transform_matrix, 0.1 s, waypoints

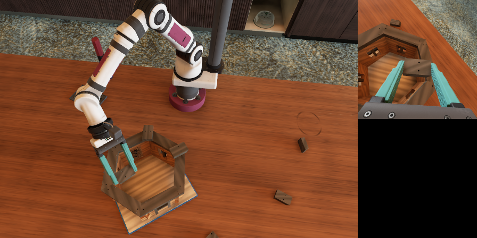R 475 -143 224, 52 39 -76, 73 -67 16, 55. Camera 707 46 936, -53 -6 -85, -12 99 0
matrix: 0.444 0.728 0.522 0.475 0.632 -0.668 0.393 -0.143 0.635 0.155 -0.757 0.224; gripper: 0.055

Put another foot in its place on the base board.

matrix: 0.508 0.620 0.598 0.496 0.447 -0.783 0.432 -0.191 0.737 0.048 -0.675 0.209; gripper: 0.045
